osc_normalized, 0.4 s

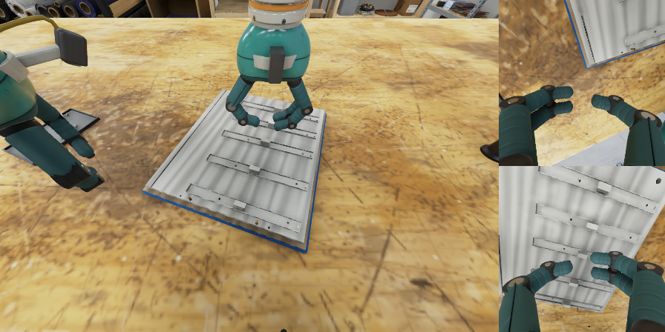R 412 -30 60, 0 -1 -100, 0 -100 1, 23, tips 0 -21 130, 12 19 131, -12 20 130. L 299 208 86, -2 1 -100, -66 -75 1, 23, tips 0 21 130, 12 -19 130, -12 -19 130. Base. Head 0 55. Camera 180 0 264, 57 0 -82, 0 -100 0

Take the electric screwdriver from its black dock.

[-0.003, -0.004, 0.337, 0.000, 0.000, 0.000, 0.63, 0.000, 0.000, 0.000, 0.000, 0.000, 0.000, 0.000, 0.000, 0.000, 0.000, 0.000, 0.000, 0.000, 0.000, 0.000, 0.63, 0.000, 0.000, 0.000, 0.000, 0.000, 0.000, 0.000, 0.000, 0.000, 0.000, 0.000, 0.000, 0.000, 0.000]
